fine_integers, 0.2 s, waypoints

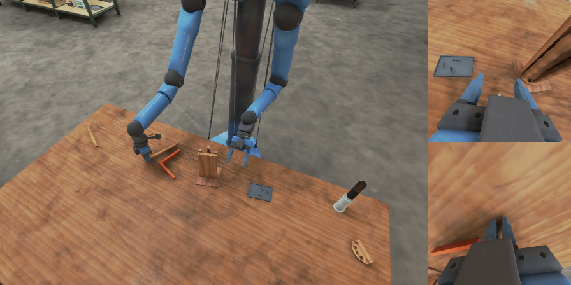R 599 -267 778, 1 1 -100, -46 -89 -2, 13. L 472 185 848, 77 5 -64, 5 -100 -2, 68. Base. Camera 1077 361 1724, -59 -28 -76, -43 90 -1
59851,-26718,77802,-30360,7431,-49,1348,47164,18530,84823,-28098,-533,-13110,6794,0,0,0

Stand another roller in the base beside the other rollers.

59866,-26720,77969,-30359,7433,-46,28,47155,18533,84823,-28100,-544,-13111,6794,0,-14,-1
